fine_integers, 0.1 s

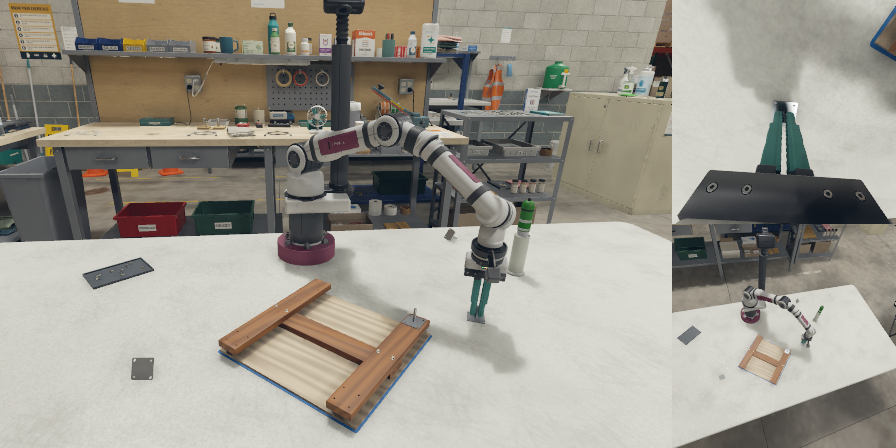R 375 356 781, -13 6 -99, -42 -91 0, 5. Camera 1093 -66 1278, -92 13 -36, 13 99 2
37523,35621,78123,-30342,6670,2126,494

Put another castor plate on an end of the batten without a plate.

37522,35621,78223,-30333,6667,2110,0
